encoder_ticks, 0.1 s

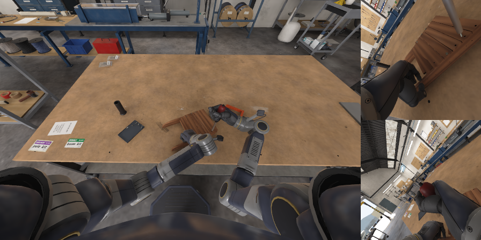R joints 1 12 28 87 89 -96 6, 444 -125 258, -23 97 3, 97 23 7, 0, tips 35 65 102, 20 38 68, 5 37 68, -9 32 63, -22 31 61. L joints -41 22 -20 80 -31 -99 68, 399 -48 51, -5 17 -98, -95 -30 0, 1, tips 18 -35 106, 18 -59 108, 6 -43 74, -10 -40 66, -21 -39 60. Torso joints 608. Base. Head 0 55. Camera 105 -1 699, 57 0 -82, 0 -100 0
2063,2186,2371,3036,3055,961,2113,0,35,65,102,20,38,68,5,37,68,-9,32,63,-22,31,61,1585,2297,1819,2959,1692,918,2824,1,18,-35,106,18,-59,108,6,-43,74,-10,-40,66,-21,-39,60,608,0,0,2048,2047,2673

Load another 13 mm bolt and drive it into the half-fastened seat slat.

2064,2185,2370,3031,3051,960,2105,0,34,68,100,21,46,56,6,43,58,-10,41,55,-22,40,49,1586,2295,1819,2960,1692,920,2824,1,18,-36,107,18,-58,108,6,-43,74,-10,-40,66,-21,-39,59,609,0,0,2048,2047,2673
